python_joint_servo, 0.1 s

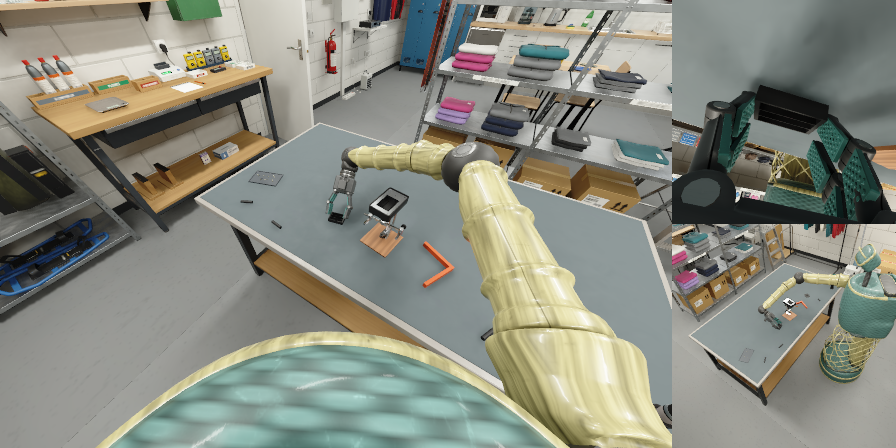R joints 93 9 56 56 -31 -92 -130, 786 34 33, -67 21 -71, -30 -95 0, 63. Torso joints 601. Base. Head 3 48. Camera 129 4 688, 67 4 -74, 6 -100 0
arm.servo_j([1.617, 0.166, 0.981, 0.984, -0.534, -1.600, -2.264])
arm.gripper.move(0.063)
torso.move(0.601)
base.move(0.000, 0.000, 0.000)
head.move(0.056, 0.833)

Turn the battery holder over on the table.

arm.servo_j([1.608, 0.160, 0.977, 0.974, -0.535, -1.602, -2.266])
arm.gripper.move(0.053)
